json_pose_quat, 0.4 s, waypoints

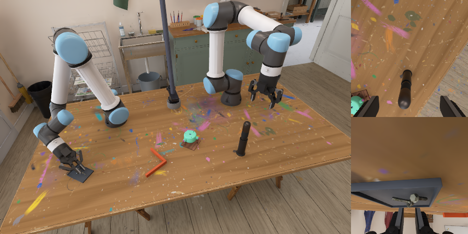R 449 -593 34, 58 55 -60, -69 72 0, 17. L 520 324 313, -2 0 -100, 87 50 -1, 82. Camera 1172 -193 853, -77 13 -63, 21 98 -6
{"right": {"position": [0.449, -0.593, 0.034], "rotation": [0.414, -0.335, 0.830, 0.166], "gripper": 0.017}, "left": {"position": [0.520, 0.324, 0.313], "rotation": [0.008, -0.500, -0.866, 0.003], "gripper": 0.082}}

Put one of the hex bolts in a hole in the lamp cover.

{"right": {"position": [0.449, -0.592, 0.026], "rotation": [0.415, -0.334, 0.830, 0.165]}}
